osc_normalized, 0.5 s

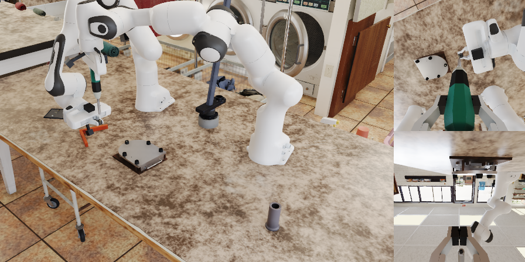R 472 -227 122, 0 99 -15, -100 0 0, 2. L 468 -216 338, 0 0 -100, -32 -95 0, 33. Camera 1308 1005 924, -67 -55 -51, -64 77 2

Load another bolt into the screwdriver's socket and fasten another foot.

[-0.001, -0.001, 0.000, 0.000, 0.000, 0.000, 1.00, 0.028, -0.002, -0.131, 0.000, 0.000, 0.000, 1.00]
